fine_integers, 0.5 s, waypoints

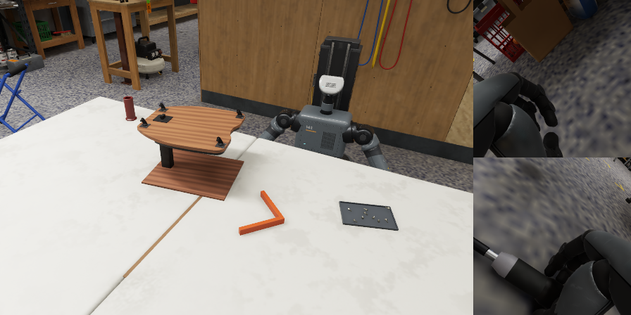R 490 -336 24, 0 0 -100, 31 95 0, 43, tips 17 16 123, 26 75 125, 6 77 125, -15 77 121. L 558 264 229, 0 0 -100, -96 26 0, 0, tips 17 -35 107, 25 -58 109, 6 -44 75, -13 -40 67. Base. Camera 1833 196 1406, -78 -32 -54, -39 92 2
48955,-33579,2361,-4967,-30999,10,4343,1718,1604,12348,2613,7536,12465,560,7659,12462,-1531,7739,12113,55812,26391,22876,-19038,24966,-40,0,1712,-3502,10730,2493,-5779,10863,560,-4399,7463,-1312,-4043,6673,0,0,0

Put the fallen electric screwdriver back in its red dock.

48956,-33575,2360,-4966,-30999,17,2803,1724,2336,12350,2572,6606,12467,560,6722,12465,-1490,6792,12113,55812,26390,22876,-19036,24970,-27,0,1715,-3543,10733,2475,-5716,10863,560,-4411,7445,-1321,-4051,6654,1,0,4
